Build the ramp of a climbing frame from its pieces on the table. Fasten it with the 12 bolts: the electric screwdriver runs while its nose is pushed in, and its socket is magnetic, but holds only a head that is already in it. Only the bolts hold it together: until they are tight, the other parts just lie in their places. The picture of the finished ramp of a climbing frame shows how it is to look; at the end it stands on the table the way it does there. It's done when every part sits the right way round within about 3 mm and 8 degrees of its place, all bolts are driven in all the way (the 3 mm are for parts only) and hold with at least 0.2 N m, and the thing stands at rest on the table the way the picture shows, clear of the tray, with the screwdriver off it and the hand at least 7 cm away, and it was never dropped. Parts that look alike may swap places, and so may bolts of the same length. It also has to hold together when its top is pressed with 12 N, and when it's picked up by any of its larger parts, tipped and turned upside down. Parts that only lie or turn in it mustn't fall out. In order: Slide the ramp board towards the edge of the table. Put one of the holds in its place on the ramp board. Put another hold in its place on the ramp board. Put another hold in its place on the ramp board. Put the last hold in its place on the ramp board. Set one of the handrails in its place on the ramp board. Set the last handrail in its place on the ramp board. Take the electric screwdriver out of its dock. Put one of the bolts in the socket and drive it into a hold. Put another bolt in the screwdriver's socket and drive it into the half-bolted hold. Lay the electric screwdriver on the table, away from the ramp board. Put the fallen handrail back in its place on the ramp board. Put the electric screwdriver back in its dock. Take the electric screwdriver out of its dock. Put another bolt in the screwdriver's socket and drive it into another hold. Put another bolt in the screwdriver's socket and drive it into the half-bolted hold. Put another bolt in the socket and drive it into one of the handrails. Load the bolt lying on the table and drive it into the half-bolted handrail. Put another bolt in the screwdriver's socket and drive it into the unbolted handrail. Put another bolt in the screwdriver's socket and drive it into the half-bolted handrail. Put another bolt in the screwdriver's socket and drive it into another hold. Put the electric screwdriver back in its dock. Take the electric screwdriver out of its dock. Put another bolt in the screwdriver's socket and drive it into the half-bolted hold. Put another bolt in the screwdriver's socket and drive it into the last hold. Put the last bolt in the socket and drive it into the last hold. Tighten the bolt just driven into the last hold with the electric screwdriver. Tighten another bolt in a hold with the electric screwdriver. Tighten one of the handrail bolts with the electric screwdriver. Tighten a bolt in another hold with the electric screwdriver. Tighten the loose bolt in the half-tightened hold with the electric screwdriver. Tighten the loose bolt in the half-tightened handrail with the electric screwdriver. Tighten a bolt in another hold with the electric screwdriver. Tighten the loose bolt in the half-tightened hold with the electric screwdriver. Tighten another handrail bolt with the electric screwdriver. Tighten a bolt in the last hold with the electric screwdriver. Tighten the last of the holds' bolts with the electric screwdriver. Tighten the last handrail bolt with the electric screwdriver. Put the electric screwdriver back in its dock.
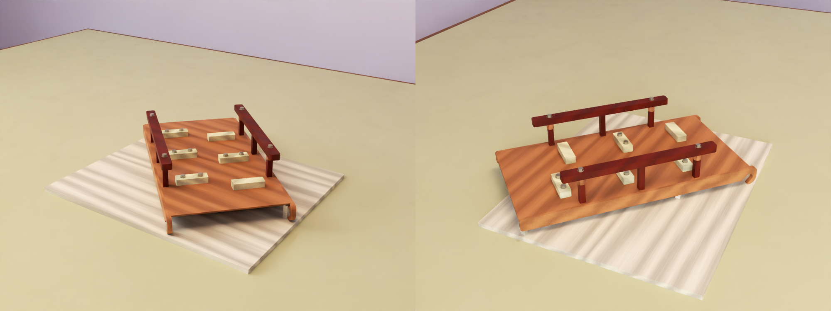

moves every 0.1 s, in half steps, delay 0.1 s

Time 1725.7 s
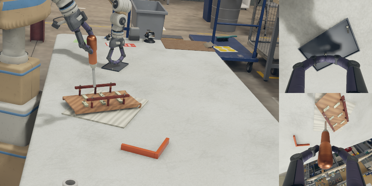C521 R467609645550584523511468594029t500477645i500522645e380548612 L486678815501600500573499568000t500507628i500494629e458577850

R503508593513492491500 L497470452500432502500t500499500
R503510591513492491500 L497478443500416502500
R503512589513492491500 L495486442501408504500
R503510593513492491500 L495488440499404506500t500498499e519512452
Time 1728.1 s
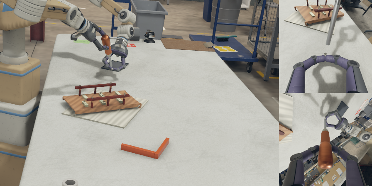C521 R475627729558556559481438576029t500477645i500522645e414575636 L483669762480565427403479509000t500506629i500494630e455597838

Lt500498499
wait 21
Li500505496
hold
hold
Lt500499500
hold
hold
hold
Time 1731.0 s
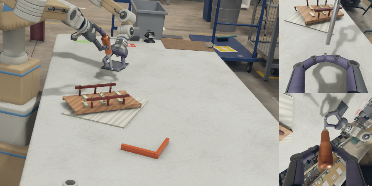C521 R475627729558555559481438576029t500477645i500522645e414576636 L483669762480565427403479509000t500506629i500494630e455597838

hold
hold
hold
hold
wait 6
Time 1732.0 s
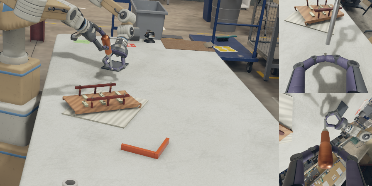C521 R475627729558555559481438576029t500477645i500522645e414576636 L483669762480565427403479509000t500506629i500494630e455597838

hold
hold
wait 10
L498494498
L497492496
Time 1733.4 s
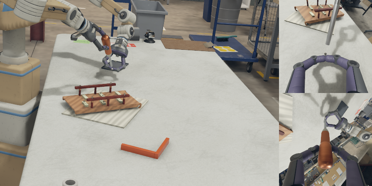C521 R475627729558555559481438576029t500477645i500522645e414576636 L483669762480565427403479509000t500506629i500494630e455597838

L497486493
L496482489
L495480487
L493482487
